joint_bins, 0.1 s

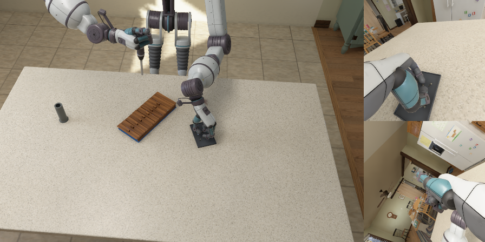R joints 113 52 -125 118 -124 -30 -57, 546 16 510, -42 90 7, 90 43 -6, 0, tips 87 116 98, 31 50 86, 7 48 79. L joints 23 13 -18 93 -16 -83 81, 699 241 18, 19 -12 -97, -51 -86 1, 1, tips 24 -42 134, 27 -74 135, 9 -54 92. Torso joints 560. Base. Camera 1721 210 1376, -63 -4 -77, -8 100 1

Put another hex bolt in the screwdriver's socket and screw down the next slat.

128 128 128 128 128 128 128 0 128 128 128 128 128 128 128 128 128 129 127 128 126 128 129 128 3 128 128 128 128 128 128 128 128 128 128 128 128 128
